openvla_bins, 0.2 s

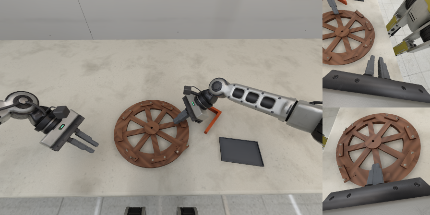R 64 54 596, -65 57 50, -23 -78 59, 0. L -220 125 461, 65 62 44, -35 75 -56, 11. Base. Head 0 53. Camera 546, 0 -60 -80

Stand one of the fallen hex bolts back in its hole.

128 128 128 128 128 128 0 158 137 141 122 136 120 27 128 128 128 128 128
